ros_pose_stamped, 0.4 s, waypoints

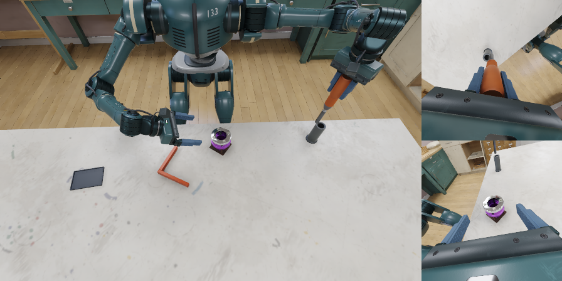R 448 -13 152, -22 86 -46, 97 25 0, 104. L 400 453 271, 0 -1 -100, -82 -57 1, 34. Base. Camera 882 43 724, -56 0 -83, 2 100 -1
right_pose: {position: {x: 0.4485, y: -0.0134, z: 0.1523}, orientation: {x: -0.525, y: -0.675, z: -0.319, w: 0.409}}
right_gripper: {position: 0.1036}
left_pose: {position: {x: 0.3996, y: 0.4526, z: 0.2705}, orientation: {x: 0.887, y: -0.461, z: 0.000, w: 0.005}}
left_gripper: {position: 0.0342}
base: {forward: 0.0000, left: 0.0000, turn_left: 0.000}

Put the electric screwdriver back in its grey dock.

right_pose: {position: {x: 0.4515, y: -0.0254, z: 0.1708}, orientation: {x: -0.532, y: -0.683, z: -0.308, w: 0.394}}
left_pose: {position: {x: 0.4007, y: 0.4780, z: 0.2713}, orientation: {x: 0.887, y: -0.461, z: 0.000, w: 0.003}}
left_gripper: {position: 0.0011}
